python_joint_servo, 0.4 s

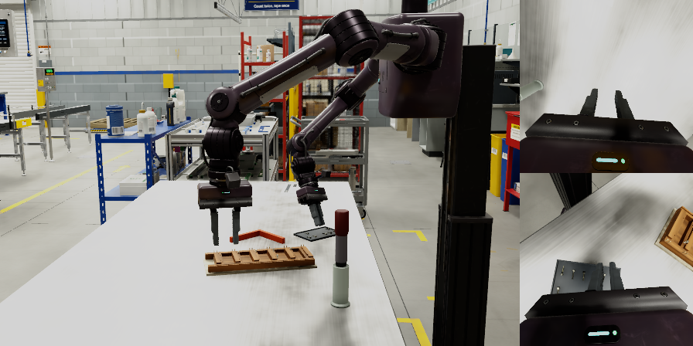R joints 38 56 -80 89 -57 4 148, 304 -207 819, -27 43 -86, 61 77 20, 11. L joints 99 54 -133 66 -58 18 -150, 520 483 976, 0 0 -100, 97 26 0, 31. Torso joints 878. Base. Camera 348 1609 1336, 8 -98 -19, -100 -8 -1
right.servo_j([0.655, 0.970, -1.400, 1.547, -1.000, 0.073, 2.576])
right.gripper.move(0.011)
left.servo_j([1.719, 0.942, -2.317, 1.150, -1.018, 0.322, -2.611])
left.gripper.move(0.031)
torso.move(0.878)
base.move(0.000, 0.000, 0.000)

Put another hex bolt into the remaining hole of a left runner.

right.servo_j([0.780, 0.797, -1.618, 0.967, -1.276, 0.581, 2.431])
left.servo_j([1.719, 0.942, -2.317, 1.149, -1.018, 0.323, -2.611])
